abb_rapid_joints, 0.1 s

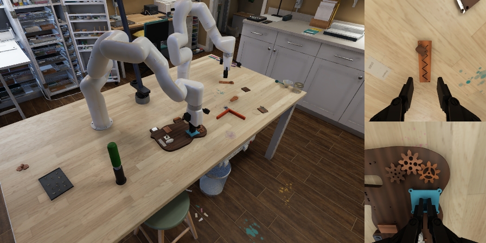R joints 41 29 -2 108 2 44 -46, 487 17 55, -1 0 -100, 99 -11 -1, 7. L joints -12 -13 -58 153 -19 34 -14, 200 654 80, 2 2 -100, 64 -77 0, 46. Camera 1099 -630 826, -57 53 -63, 66 75 2
T_ROB_R: MoveAbsJ [40.6,28.6,-1.7,108.4,1.8,43.6,-46.0], vmax, fine, tool0;
T_ROB_R: g_MoveTo 6.8;
T_ROB_L: MoveAbsJ [-11.6,-13.2,-57.9,153.0,-18.6,34.0,-13.8], vmax, fine, tool0;
T_ROB_L: g_MoveTo 46.1;

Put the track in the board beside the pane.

T_ROB_R: MoveAbsJ [40.1,29.7,-1.4,108.9,2.2,41.6,-46.6], vmax, fine, tool0;
T_ROB_R: g_MoveTo 0.1;
